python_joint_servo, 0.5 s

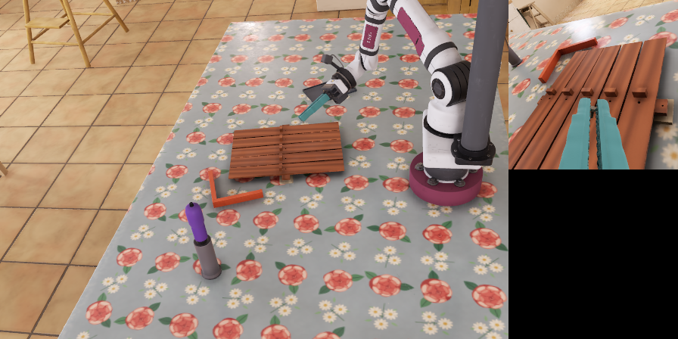R joints 57 58 103 48 86 24, 376 -171 77, 68 64 -37, 45 -76 -47, 6. Camera 111 1071 959, 26 -73 -64, -97 -22 -14
arm.servo_j([0.996, 1.017, 1.804, 0.840, 1.508, 0.427])
arm.gripper.move(0.006)

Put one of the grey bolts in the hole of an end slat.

arm.servo_j([0.759, 0.984, 2.340, 1.439, 1.610, -0.457])
arm.gripper.move(0.000)
